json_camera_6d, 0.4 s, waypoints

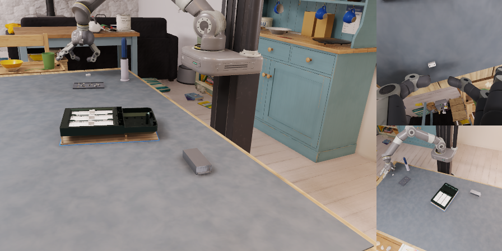R -561 -348 1872, -16 81 57, -98 -7 -17, 35, tips 0 -30 158, 30 124 157, 0 28 161, -30 123 158. Base. Camera 490, 5 -93 -37
{"arm": {"position": [-0.561, -0.348, 1.872], "rotation": [0.094, 0.585, -0.805, -0.983, -0.074, -0.169], "gripper": 0.035, "thumb": [0.000, -0.030, 0.158], "index": [0.030, 0.124, 0.157], "middle": [0.000, 0.028, 0.161], "ring": [-0.030, 0.123, 0.158]}, "base": [0.000, 0.000, 0.000]}

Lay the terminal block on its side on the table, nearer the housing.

{"arm": {"position": [-0.546, -0.324, 1.896], "rotation": [0.289, 0.803, -0.522, -0.892, 0.028, -0.451], "gripper": 0.035, "thumb": [0.000, -0.030, 0.158], "index": [0.030, 0.125, 0.157], "middle": [0.000, 0.027, 0.160], "ring": [-0.030, 0.125, 0.157]}, "base": [0.000, 0.000, 0.000]}
